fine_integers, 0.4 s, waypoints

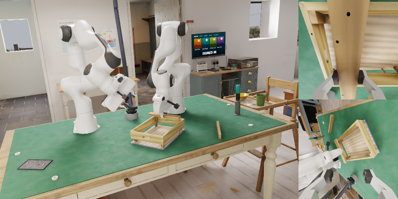R 503 -176 287, 0 71 -70, 0 -70 -71, 60. L 375 94 117, 0 0 -100, 59 -81 0, 34. Camera 1746 -580 650, -89 37 -27, 40 91 -6
50327,-17602,28661,-23530,32,-21,6046,37541,9413,11721,29888,9672,49,3425

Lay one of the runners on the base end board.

50269,-17576,28680,-23513,38,-7,6046,36504,10908,11559,29854,9643,-3,2428
